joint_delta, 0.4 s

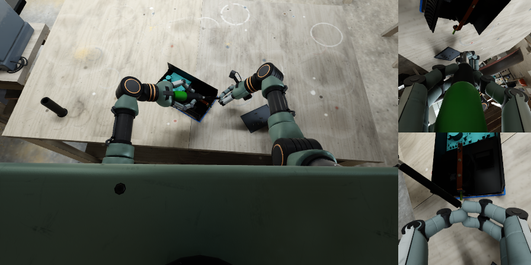R joints 23 0 57 40 -80 29, 546 -88 98, 5 63 -77, 82 -47 -33, 0, tips 0 -5 129, 12 4 131, -12 3 130. L joints 5 -2 88 53 -76 160, 508 37 185, 26 -80 -54, 89 -1 45, 20, tips 0 19 145, 12 -17 146, -12 -19 146. Torso joints 855. Base. Camera 110 1 830, 36 0 -93, 1 -100 0

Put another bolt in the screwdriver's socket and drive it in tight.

R497497504498500501500t500502499i500498498m500498498 L498499505496500348485t500470485i500526487m500528486 B500500500
